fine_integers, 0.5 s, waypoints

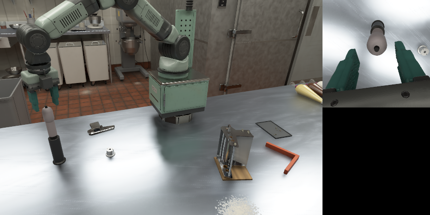R 204 -596 255, -12 -7 -99, -49 87 0, 56. Camera 975 -466 579, -84 32 -44, 35 94 1
20383,-59593,25513,7592,-29070,487,5649

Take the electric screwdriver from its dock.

19555,-59964,19212,7587,-29090,598,5649
